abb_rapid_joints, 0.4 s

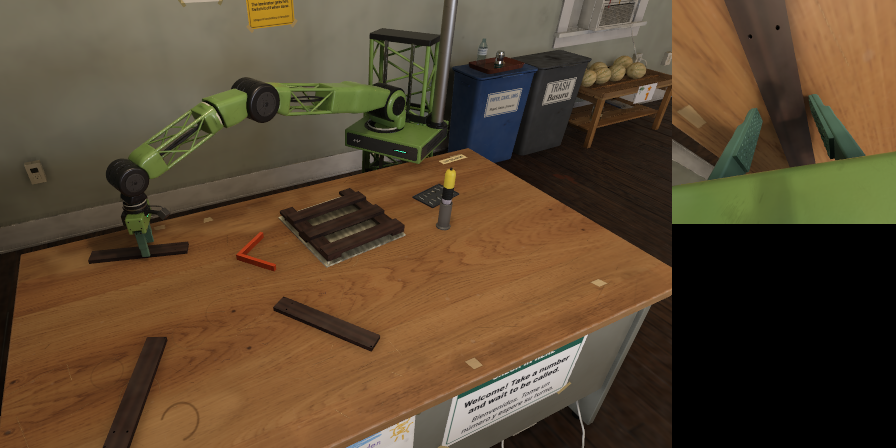R joints 13 71 38 0 71 36, 1150 -252 20, 0 0 -100, 75 66 0, 62. Torso joints 569. Base. Camera 1825 845 876, -70 -44 -56, -52 85 -1
MoveAbsJ [13.0,71.2,37.6,-0.1,71.3,35.9], vmax, fine, tool0;
g_MoveTo 62.3;
Set_torso [569.3];
Set_base [0.0,0.0,0.0];

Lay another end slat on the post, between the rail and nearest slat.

MoveAbsJ [13.0,71.7,37.6,-0.1,70.6,35.9], vmax, fine, tool0;
Set_base [-0.1,-0.1,0.0];
